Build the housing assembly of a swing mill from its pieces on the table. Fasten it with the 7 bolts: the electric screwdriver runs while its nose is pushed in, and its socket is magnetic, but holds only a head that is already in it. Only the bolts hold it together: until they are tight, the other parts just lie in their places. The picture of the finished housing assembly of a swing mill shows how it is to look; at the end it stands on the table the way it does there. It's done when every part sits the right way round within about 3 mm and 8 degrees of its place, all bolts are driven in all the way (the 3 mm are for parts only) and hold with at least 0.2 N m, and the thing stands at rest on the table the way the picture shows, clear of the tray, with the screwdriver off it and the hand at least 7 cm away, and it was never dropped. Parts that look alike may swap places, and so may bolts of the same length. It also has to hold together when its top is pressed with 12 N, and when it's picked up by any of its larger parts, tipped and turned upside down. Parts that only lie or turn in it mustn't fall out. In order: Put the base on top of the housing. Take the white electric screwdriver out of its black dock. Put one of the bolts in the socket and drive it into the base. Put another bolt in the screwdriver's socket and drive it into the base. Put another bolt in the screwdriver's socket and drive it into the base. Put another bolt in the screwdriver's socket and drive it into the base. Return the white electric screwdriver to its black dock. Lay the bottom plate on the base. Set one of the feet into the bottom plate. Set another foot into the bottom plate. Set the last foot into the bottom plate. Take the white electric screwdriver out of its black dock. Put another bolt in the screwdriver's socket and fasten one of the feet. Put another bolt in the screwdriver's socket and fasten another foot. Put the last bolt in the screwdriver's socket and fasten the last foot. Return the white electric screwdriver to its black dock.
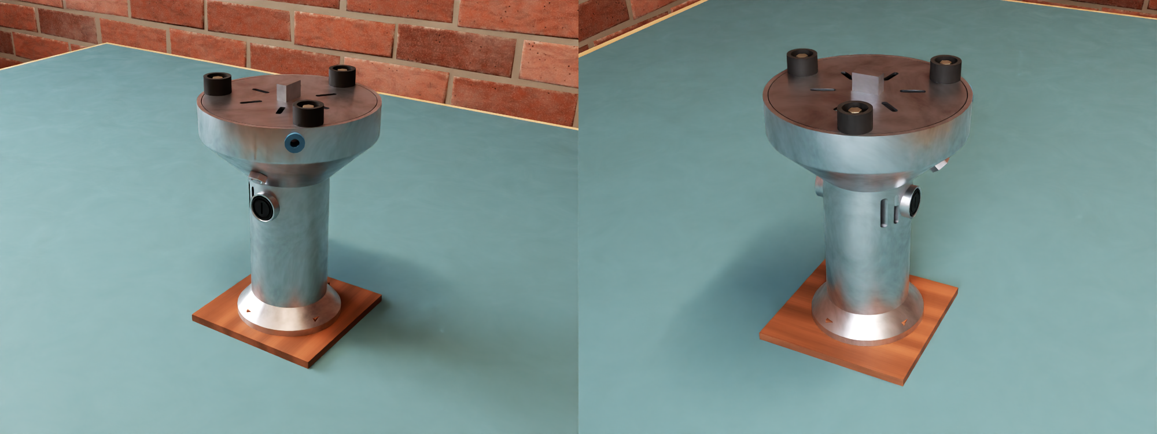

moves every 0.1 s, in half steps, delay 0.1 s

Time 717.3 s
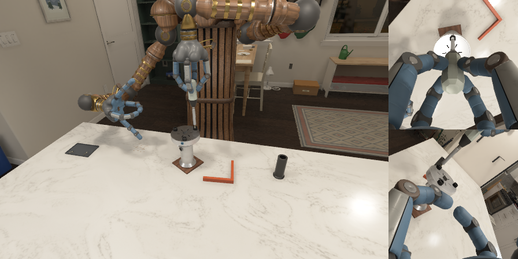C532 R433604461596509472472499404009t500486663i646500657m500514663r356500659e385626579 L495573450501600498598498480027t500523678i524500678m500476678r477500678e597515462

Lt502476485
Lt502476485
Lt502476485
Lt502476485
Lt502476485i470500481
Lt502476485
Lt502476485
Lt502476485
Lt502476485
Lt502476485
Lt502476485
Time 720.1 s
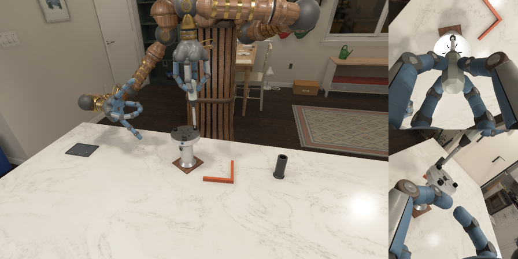C532 R433604461596509472472499404009t500486663i646500657m500514663r356500659e385626579 L495573450501600498598498480027t500523678i524500678m500476678r477500678e597515462

Lt502476485
Lt502476485
Lt502476485
Lt502476485
L505496503t502476486
L505494503t502476486
Lt502476485e497496501
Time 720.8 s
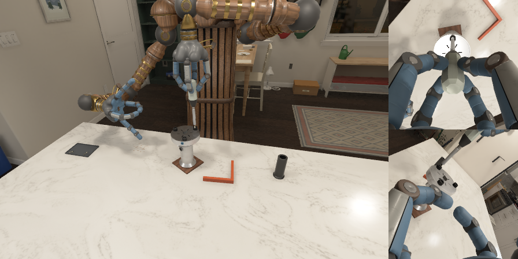C532 R433604461596509472472499404009t500486663i646500657m500514663r356500659e385626579 L495573450501600498598498480027t500523678i524500678m500476678r477501678e597515462

Lt502476485m500534477
Lt502476485
Lt502476485r528500483
Lt502476485i470501481
Lt502476485
Lt502476485
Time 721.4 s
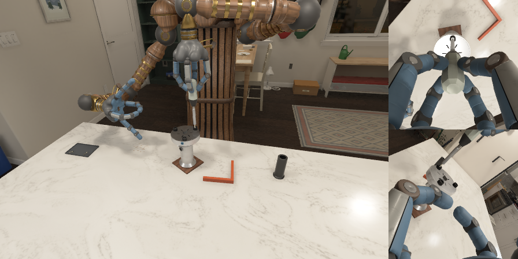C532 R433604461596509472472499404009t500486663i646500657m500514663r356500659e385626579 L495573450501600498598498480027t500523678i524500678m500476678r477501678e598514462

Lt502476485
Lt502476485
Lt502476485
Lt502476485
Lt502476485
Lt502476485
Lt502476485
Lt502476485
Lt502476485
Lt502476485
Lt502476485
Lt502476485
Lt502476485
Lt502476485
Lt502476485
Lt502476485
Lt502476485
Lt502476485
Lt502476485
Lt502476485
Lt502476485
Lt502476485
